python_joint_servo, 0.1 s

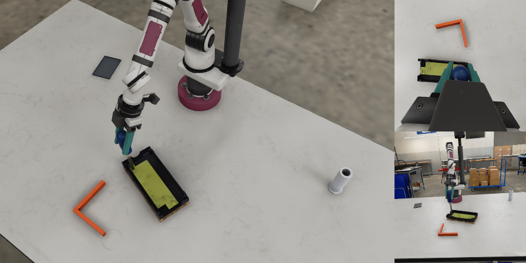R joints -7 15 113 -27 39 29, 427 11 196, 34 -12 -93, -34 -94 0, 35. Camera 766 509 1086, -47 -32 -83, -56 83 0
arm.servo_j([-0.117, 0.266, 1.967, -0.467, 0.689, 0.502])
arm.gripper.move(0.035)

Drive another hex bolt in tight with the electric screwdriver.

arm.servo_j([-0.117, 0.271, 1.972, -0.468, 0.678, 0.509])
arm.gripper.move(0.000)
